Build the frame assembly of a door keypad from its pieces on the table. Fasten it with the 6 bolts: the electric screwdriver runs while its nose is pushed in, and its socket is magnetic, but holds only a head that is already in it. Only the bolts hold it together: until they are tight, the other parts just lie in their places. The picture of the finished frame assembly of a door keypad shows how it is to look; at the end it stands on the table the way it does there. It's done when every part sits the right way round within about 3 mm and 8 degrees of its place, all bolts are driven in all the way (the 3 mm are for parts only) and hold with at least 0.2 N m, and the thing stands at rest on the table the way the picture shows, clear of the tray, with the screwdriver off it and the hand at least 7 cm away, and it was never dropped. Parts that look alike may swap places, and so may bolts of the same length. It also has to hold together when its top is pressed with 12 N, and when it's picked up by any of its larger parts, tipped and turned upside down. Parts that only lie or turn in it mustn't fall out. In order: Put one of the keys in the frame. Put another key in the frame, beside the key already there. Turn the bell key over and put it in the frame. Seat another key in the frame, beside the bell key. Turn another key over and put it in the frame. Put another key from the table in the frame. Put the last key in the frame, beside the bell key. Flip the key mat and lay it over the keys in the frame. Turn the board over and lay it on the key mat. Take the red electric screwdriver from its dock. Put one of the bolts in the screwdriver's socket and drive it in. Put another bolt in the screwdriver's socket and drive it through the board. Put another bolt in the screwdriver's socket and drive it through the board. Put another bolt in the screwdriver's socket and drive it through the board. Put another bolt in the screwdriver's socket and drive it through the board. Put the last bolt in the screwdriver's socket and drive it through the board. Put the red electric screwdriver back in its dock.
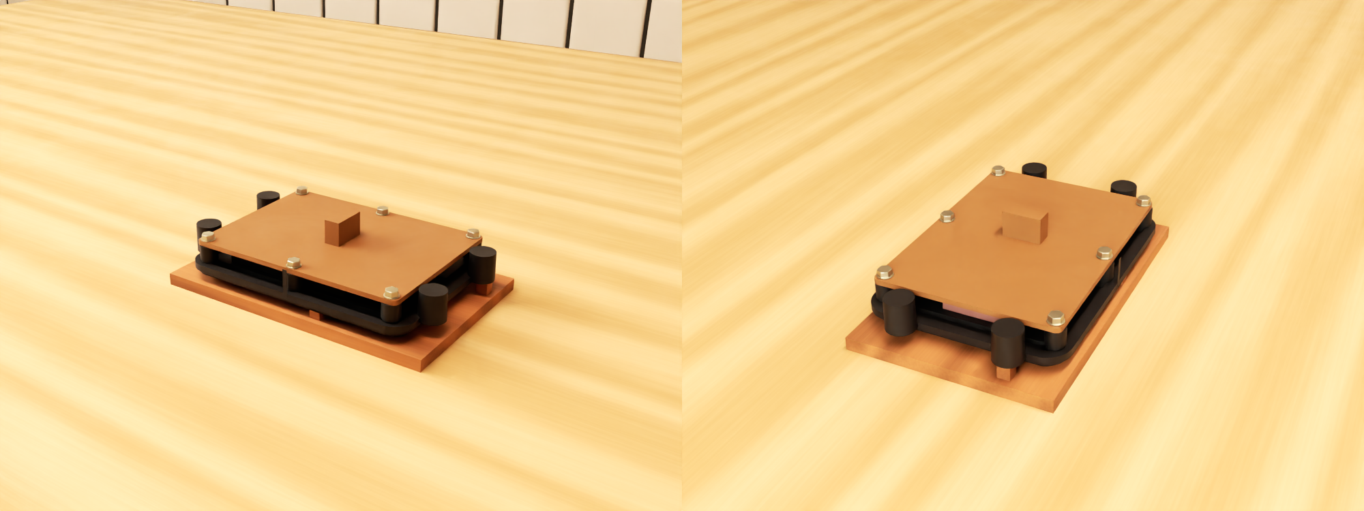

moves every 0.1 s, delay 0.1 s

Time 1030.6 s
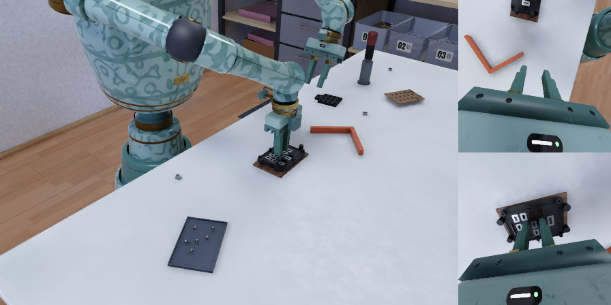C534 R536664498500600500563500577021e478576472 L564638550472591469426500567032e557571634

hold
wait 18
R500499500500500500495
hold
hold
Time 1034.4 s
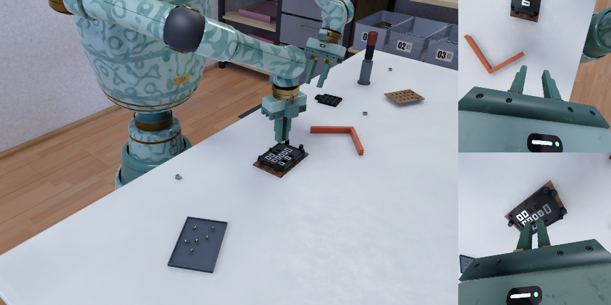C534 R536654499500600498591501541011e477569469 L564638550472591469426500567032e557571634

R499500500498533499500
R499499501498533498500
R499499501498534498500
R499500500498534498500
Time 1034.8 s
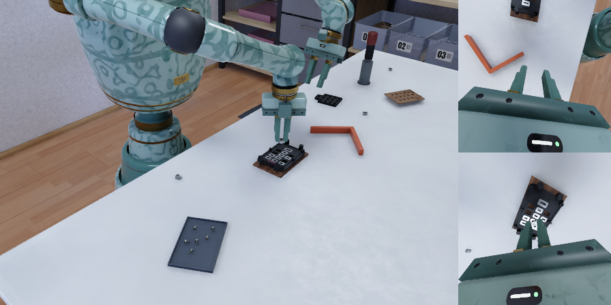C534 R536654499500600495600499493011e478570470 L564638550472591469426500567032e557571634

R500500500498533498500
R499500500498533497500
R499500501498534497500
R499500500498534497500
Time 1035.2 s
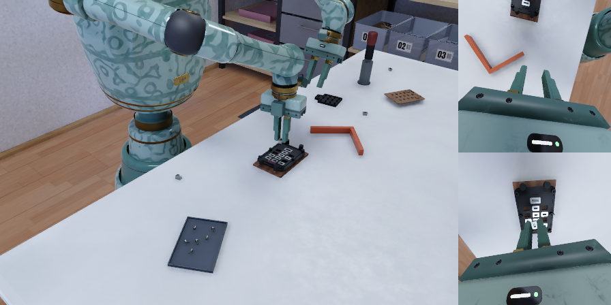C534 R536655499501600492584495446011e478571470 L564638550472591469426500567032e557571634

R499499500498533497500
R499499501498533497500
R499500501498534497500
R499500500498534496500
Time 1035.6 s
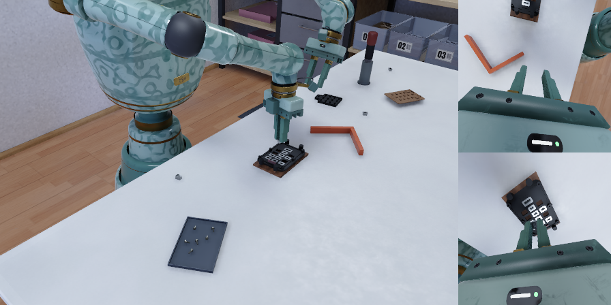C534 R536655499500599489548490413011e478573471 L564638550472591469426500567032e557571634

R499500500498533496500e498508500
R499500501498533496500
R499500500498533495500
R499499501497533495500
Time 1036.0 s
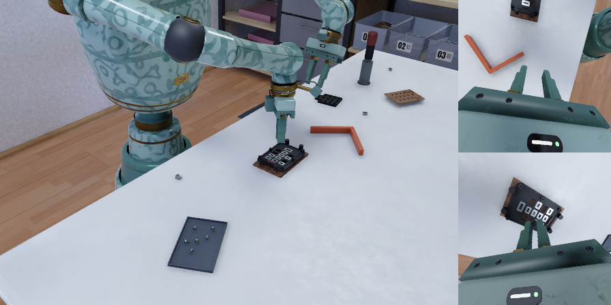C534 R536655499500599486499486401011e477575471 L564638550472591469426500567032e557571634

R499500501498533495500
R499501501498532495500
R498504501498528496500
R496508502499521497500
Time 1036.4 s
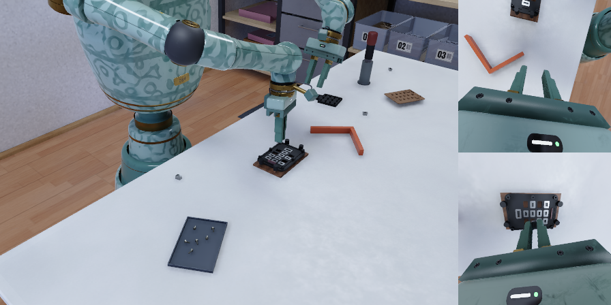C534 R535655499500599483453485413011e477577472 L564638550472591469426500567032e557571634

R495511502499514498500
R495511503499508498500
R497510503500503499500
R498507502
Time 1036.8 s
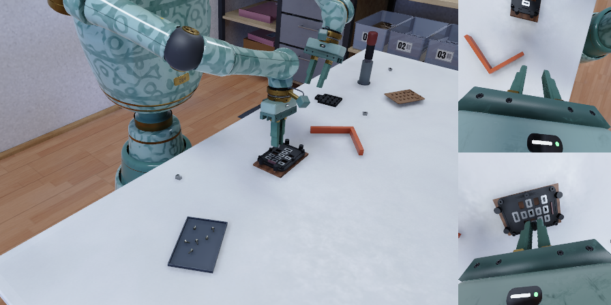C534 R534660500500598482437486424011e476581473 L564638550472591469426500567032e557571634

R499503501500500500500
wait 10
R499500500
hold
hold
hold
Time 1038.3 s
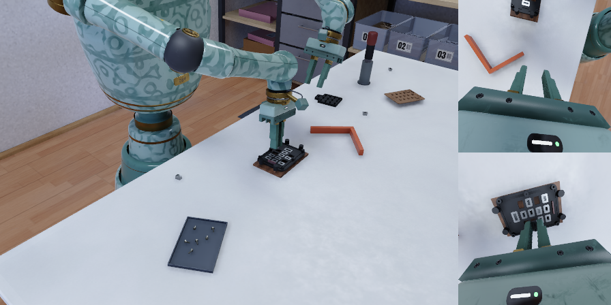C534 R533661500500598482437486424011e476582473 L564638550472591469426500567032e557571634

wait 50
R500500500
R499502500
R499503500
R499503500
R500503500
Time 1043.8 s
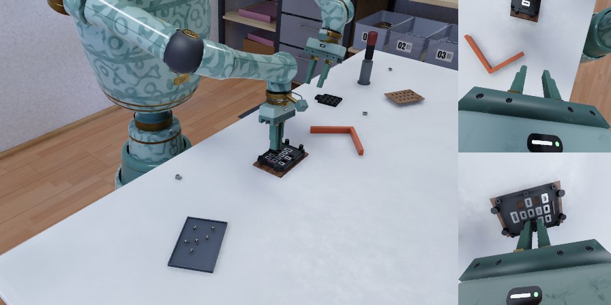C534 R533662500500598482437486424011e476583473 L564638550472591469426500567032e557571634

R500504500
R499504501
R499503501
R499503500
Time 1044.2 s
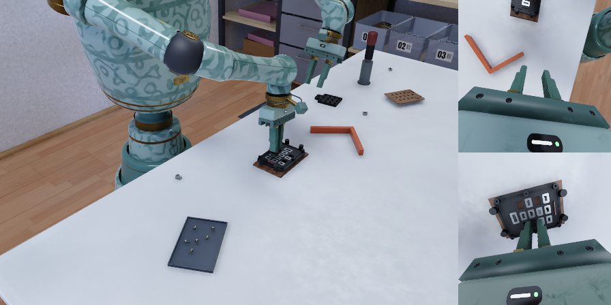C534 R533664500500598482437486424011e476584474 L564638550472591469426500567032e557571634

R500503500
R500502500
R500500500
hold
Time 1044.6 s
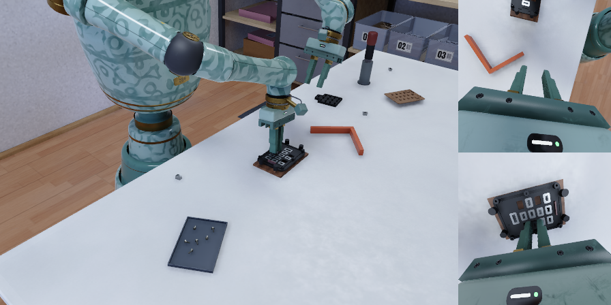C534 R533665501500598482437486424011e476585475 L564638550472591469426500567032e557571634

hold
R499499500
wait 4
R500500501
R500500502500501500500
R499500503
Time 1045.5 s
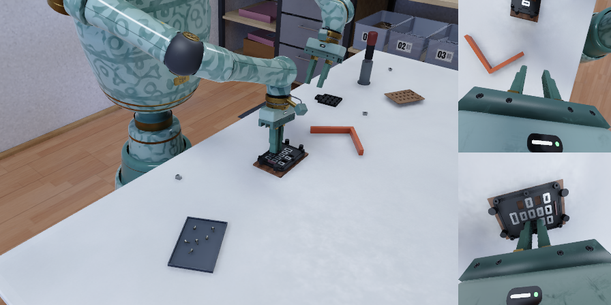C534 R533665501500598482437486424011e476585475 L564638550472591469426500567032e557571634

hold
R499500502502500500500
R499500502505500500500
R499501501508500500500
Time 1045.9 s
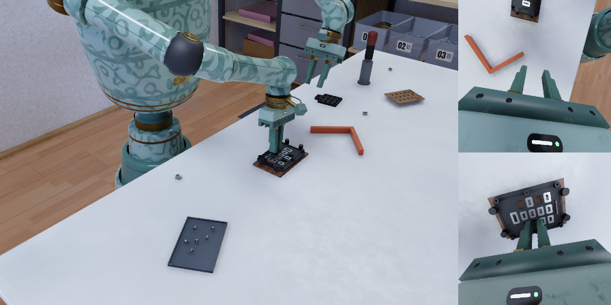C534 R533665501500599484436487424011e476585475 L564638550472591469426500567032e557571634

R499501500509500500500
R499501500509500500500
R500500500508500500500
R500500499505500500500
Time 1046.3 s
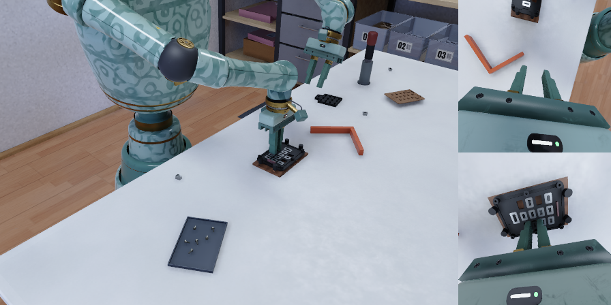C534 R533666501500600496436497423011e473587471 L564638550472591469426500567032e557571634

hold
hold
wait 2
R499499500500500499515
R499499500500500499505
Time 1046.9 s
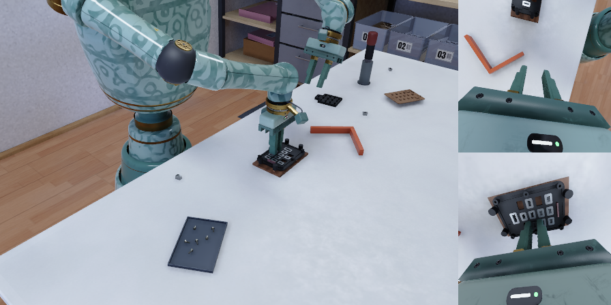C534 R533666501500600499436499423011e472587470 L564638550472591469426500567032e557571634

hold
R500500500
hold
R500496500
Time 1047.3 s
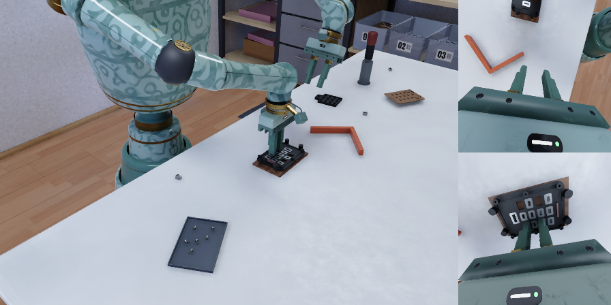C534 R533666501500600499436500423016e472587469 L564638550472591469426500567032e557571634

R500492500
R500486500
R499483501
R499485501
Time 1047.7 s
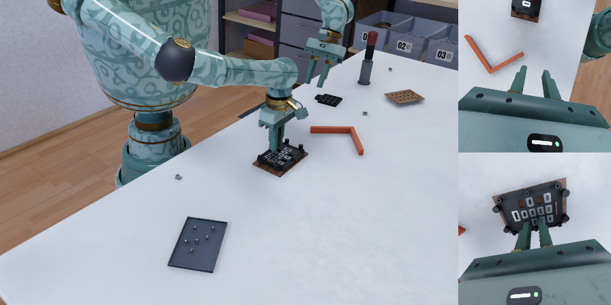C534 R533661501501600499436500423016e472586468 L564638550472591469426500567032e557571634

R499489500
hold
hold
hold
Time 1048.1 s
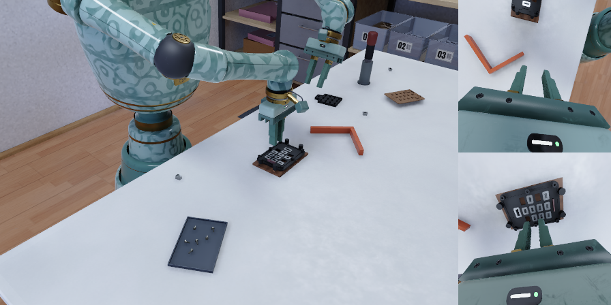C534 R533658501501600499436500423016e472583467 L564638550472591469426500567032e557571634

R500499501
hold
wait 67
R496499499500499500500
R491498497500498500534
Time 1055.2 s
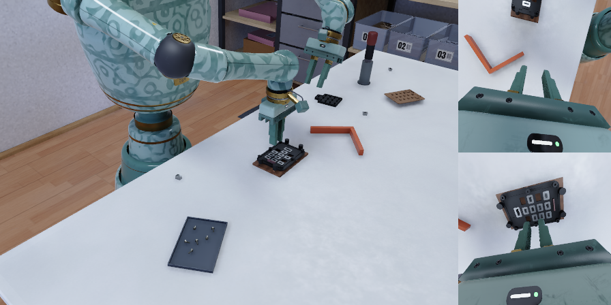C534 R533658501500600499436500423016e472583467 L564638550472591469426500567032e557571634

R483497492500495500500
R474496488500491500500
R464497485500487501500
R457498482500483501500
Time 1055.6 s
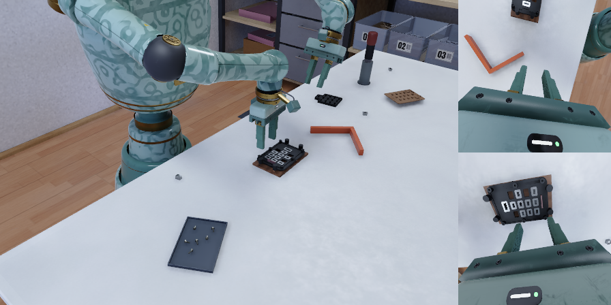C534 R524656497501600499444500417050e468582460 L564638550472591469426500567032e557571634

R453499480500480500500
R451500480500479500500
R450500480500479501500
R451500481500479501500
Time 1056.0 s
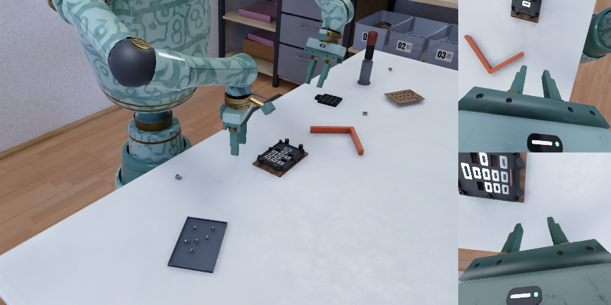C534 R507656490501600499467500406050e454578446 L564638550472591469426500567032e557571634

R453502481500480501500
R454505480500482501500
R458508482500485501500
R464511485500489501500
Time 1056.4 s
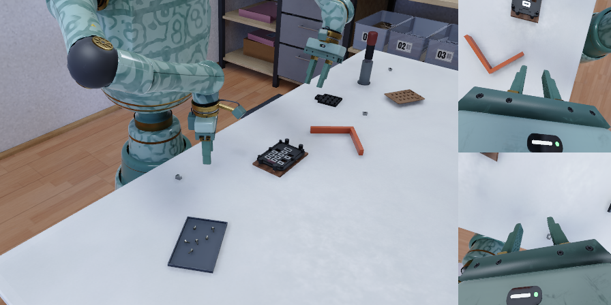C534 R485658481501600499498499400050e439574436 L564638550472591469426500567032e557571634

R475511489500494501500
R484509494
R491506497
R497502499500500500500
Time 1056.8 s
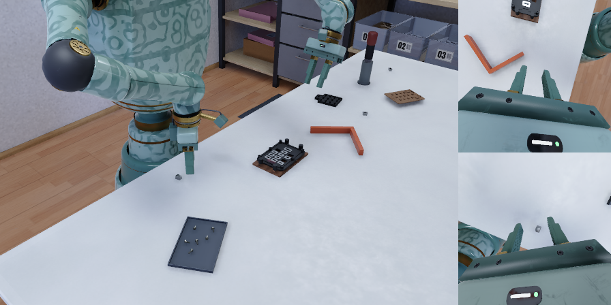C534 R475662477500600500506499400050e429574432 L564638550472591469425500567032e557571634

hold
R500499500
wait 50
R499500500500501500469
R498501500500504500500
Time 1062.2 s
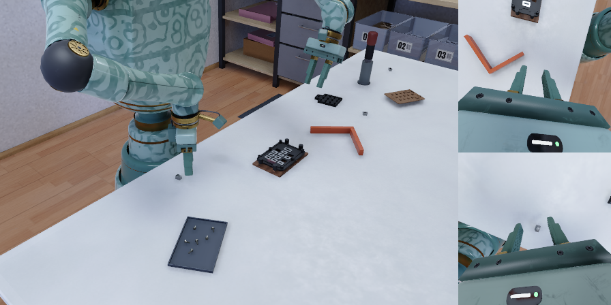C534 R475662477501600499506499400050e428574432 L564638550472591469426500567032e557571634

R496501499500510500500
R493502499500517500500
R490504499500523500500
R487505499500527500500
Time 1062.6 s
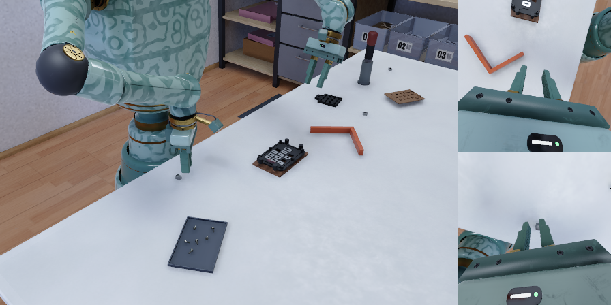C534 R473663477500600500487500401019e426576432 L564638550472591469426500567032e557571634

R488506499500526500500
R490508499500522500500
R493509500500516500500
R495508500500509500500
